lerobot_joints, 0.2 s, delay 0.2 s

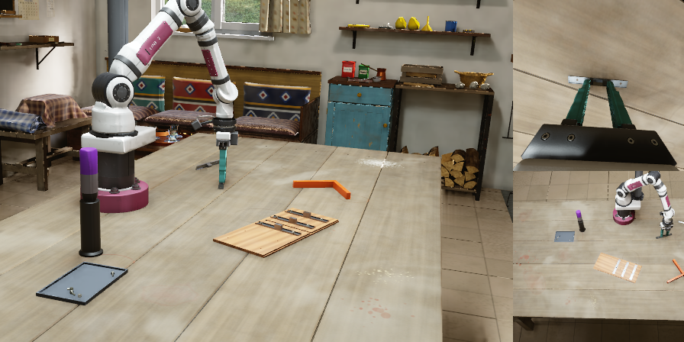R joints -57 38 118 -7 28 34, 189 294 782, 0 0 -100, -28 96 0, 32. Camera 752 -1339 1242, -26 93 -25, 96 28 4
{"j1.pos": -57.2, "j2.pos": 37.9, "j3.pos": 118.1, "j4.pos": -7.0, "j5.pos": 28.0, "j6.pos": 33.6, "grip.pos": 40}

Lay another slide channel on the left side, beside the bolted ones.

{"j1.pos": -57.1, "j2.pos": 38.6, "j3.pos": 118.3, "j4.pos": -6.7, "j5.pos": 27.0, "j6.pos": 34.8, "grip.pos": 33}
